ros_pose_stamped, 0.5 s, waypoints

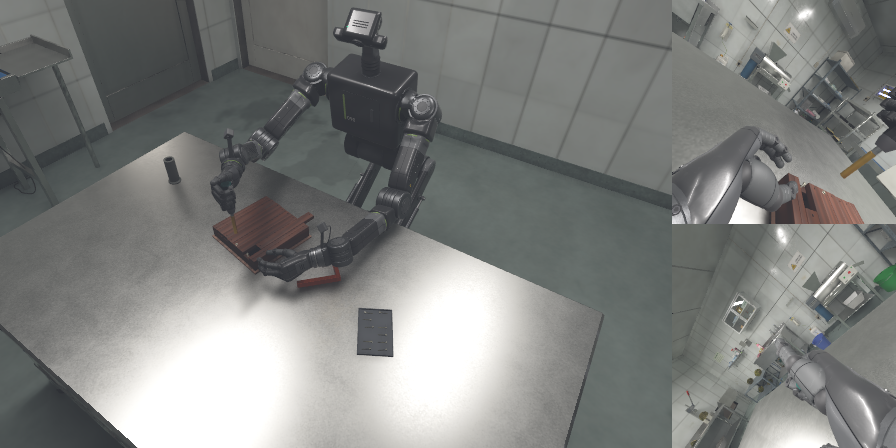R 740 3 284, 25 97 0, 97 -25 2, 0, tips 66 95 79, 22 46 73, 5 45 73, -11 44 73, -29 45 73. L 728 58 73, 9 -97 -21, -100 -9 0, 26, tips 15 -26 124, 23 -67 125, 6 -67 125, -10 -40 65, -22 -39 59. Base. Camera 1378 736 1059, -61 -40 -68, -56 83 1
right_pose: {position: {x: 0.7397, y: 0.0028, z: 0.2837}, orientation: {x: -0.556, y: -0.439, z: -0.561, w: 0.428}}
right_gripper: {position: 0.0000}
right_thumb: {thumb_x: 0.0659, thumb_y: 0.0950, thumb_z: 0.0795}
right_index: {index_x: 0.0218, index_y: 0.0465, index_z: 0.0734}
right_middle: {middle_x: 0.0050, middle_y: 0.0446, middle_z: 0.0731}
right_ring: {ring_x: -0.0114, ring_y: 0.0437, ring_z: 0.0727}
right_little: {little_x: -0.0289, little_y: 0.0449, little_z: 0.0732}
left_pose: {position: {x: 0.7283, y: 0.0576, z: 0.0731}, orientation: {x: 0.574, y: -0.527, z: 0.463, w: 0.423}}
left_gripper: {position: 0.0258}
left_thumb: {thumb_x: 0.0149, thumb_y: -0.0263, thumb_z: 0.1245}
left_index: {index_x: 0.0235, index_y: -0.0673, index_z: 0.1252}
left_middle: {middle_x: 0.0059, middle_y: -0.0669, middle_z: 0.1254}
left_ring: {ring_x: -0.0095, ring_y: -0.0398, ring_z: 0.0655}
left_little: {little_x: -0.0215, little_y: -0.0390, little_z: 0.0592}
base: {forward: 0.0000, left: 0.0000, turn_left: 0.000}

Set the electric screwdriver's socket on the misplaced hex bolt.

right_pose: {position: {x: 0.7607, y: 0.0320, z: 0.2701}, orientation: {x: -0.608, y: -0.358, z: -0.617, w: 0.348}}
right_thumb: {thumb_x: 0.0646, thumb_y: 0.0957, thumb_z: 0.0795}
right_index: {index_x: 0.0220, index_y: 0.0474, index_z: 0.0710}
right_middle: {middle_x: 0.0050, middle_y: 0.0453, middle_z: 0.0695}
right_ring: {ring_x: -0.0115, ring_y: 0.0439, ring_z: 0.0699}
right_little: {little_x: -0.0290, little_y: 0.0458, little_z: 0.0732}
left_pose: {position: {x: 0.7281, y: 0.0586, z: 0.0733}, orientation: {x: 0.574, y: -0.526, z: 0.463, w: 0.423}}
left_gripper: {position: 0.0256}
left_thumb: {thumb_x: 0.0149, thumb_y: -0.0264, thumb_z: 0.1239}
left_index: {index_x: 0.0235, index_y: -0.0675, index_z: 0.1252}
left_middle: {middle_x: 0.0058, middle_y: -0.0671, middle_z: 0.1254}
left_ring: {ring_x: -0.0095, ring_y: -0.0398, ring_z: 0.0656}
left_little: {little_x: -0.0212, little_y: -0.0390, little_z: 0.0586}
